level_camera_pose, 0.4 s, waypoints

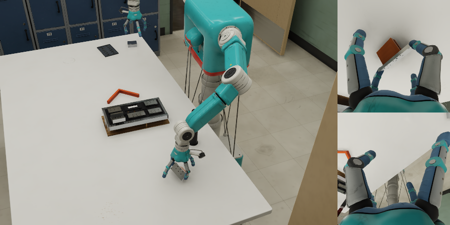R -191 979 2061, 0 100 0, 93 0 38, 98, tips 0 -56 124, 95 0 110, 0 56 123, -93 0 111. L 52 1197 1146, -7 100 -5, 54 0 -84, 81, tips 0 50 123, 75 0 122, 0 -44 123, -75 0 122. Base. Camera 1233, 0 61 79, 100 -1 0
R452745765500600500593500538098t500500500i500500500m500500500r500500500 L513799537493600495554500416081t500500500i500500500m500500500r500500500 B500500500

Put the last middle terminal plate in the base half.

R452745765500600500593500537098i502500498r498500498 L516798539482598488554500416066t500488499i500500499m500517497 B499500500
